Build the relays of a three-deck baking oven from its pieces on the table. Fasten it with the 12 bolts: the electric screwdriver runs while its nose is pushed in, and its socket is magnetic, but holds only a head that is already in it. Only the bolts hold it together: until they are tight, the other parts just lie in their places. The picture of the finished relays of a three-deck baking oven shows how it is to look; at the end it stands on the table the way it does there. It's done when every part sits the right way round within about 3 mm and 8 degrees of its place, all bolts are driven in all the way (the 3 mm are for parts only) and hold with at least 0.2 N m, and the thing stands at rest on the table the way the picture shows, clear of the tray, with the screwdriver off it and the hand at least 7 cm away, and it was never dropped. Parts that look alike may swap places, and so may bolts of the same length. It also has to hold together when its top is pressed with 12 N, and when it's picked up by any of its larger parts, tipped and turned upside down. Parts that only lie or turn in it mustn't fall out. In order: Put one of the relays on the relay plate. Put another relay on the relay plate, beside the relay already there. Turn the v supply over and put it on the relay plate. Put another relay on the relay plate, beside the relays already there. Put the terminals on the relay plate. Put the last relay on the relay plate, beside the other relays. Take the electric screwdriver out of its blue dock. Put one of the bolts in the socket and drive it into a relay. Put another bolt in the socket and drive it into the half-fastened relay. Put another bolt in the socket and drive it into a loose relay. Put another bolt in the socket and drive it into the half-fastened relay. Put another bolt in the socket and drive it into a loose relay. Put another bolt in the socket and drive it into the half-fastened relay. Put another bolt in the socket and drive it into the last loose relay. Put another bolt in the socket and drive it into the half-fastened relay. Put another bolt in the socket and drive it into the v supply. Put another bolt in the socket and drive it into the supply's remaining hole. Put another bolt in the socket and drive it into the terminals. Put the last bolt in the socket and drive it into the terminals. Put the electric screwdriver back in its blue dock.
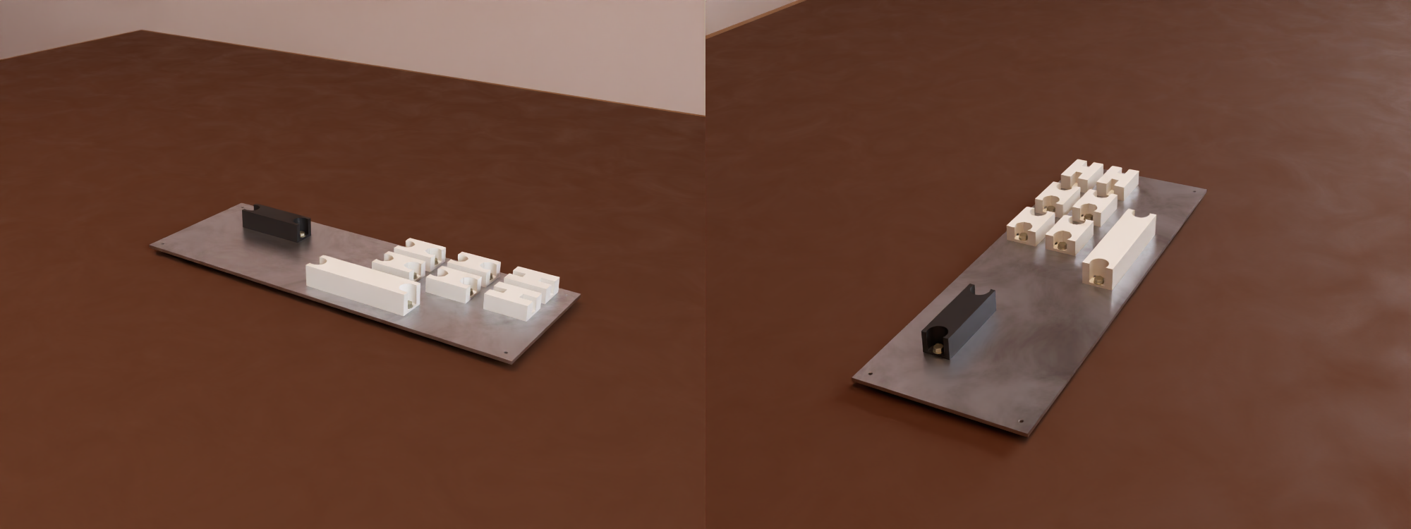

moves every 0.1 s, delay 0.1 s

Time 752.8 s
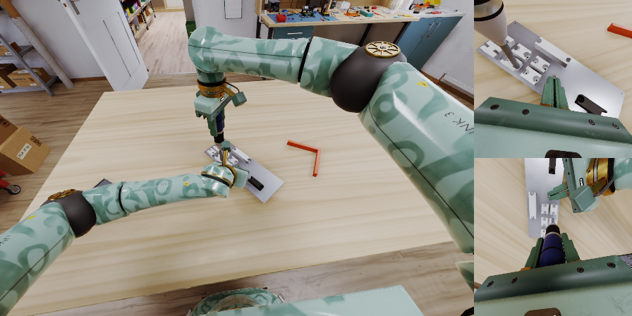C551 R481587349500600501456501410033e544529313 L497624340525570567594500465002e414581281

R500504499
hold
hold
R500504500
R501505500
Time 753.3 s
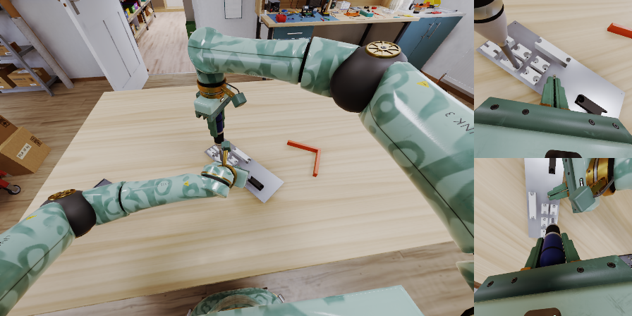C551 R481587349501600501456501410033e544529313 L497624340525570567594500465002e414581281

hold
hold
hold
R500505499
hold
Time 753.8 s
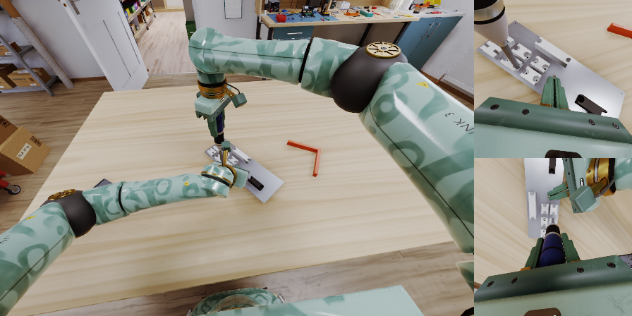C551 R481588349500600501456501410033e544530313 L497624340525570567594500465002e414581281

hold
hold
R500505500
hold
hold
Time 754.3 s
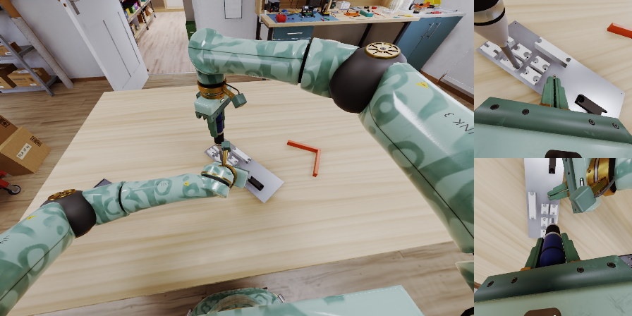C551 R481588349500600501456501410033e544530313 L497624340525570567594500465002e414581281

hold
hold
hold
hold
hold
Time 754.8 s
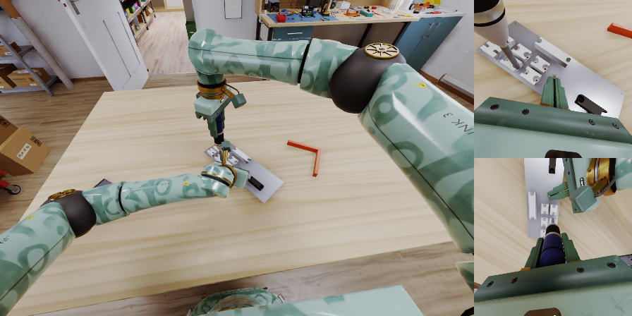C551 R481588349501600501457501410033e544530313 L497624340525570567594500465002e414581281

hold
hold
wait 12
R500503500
R500501500
R500499500
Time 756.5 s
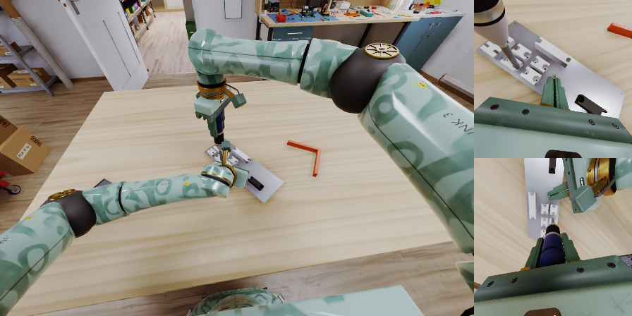C551 R481588349501600501457501410033e544530313 L497624340525570567594500465002e414581281

R501496500
R501493500
R501488500
R500483500
R499485500 L500503499
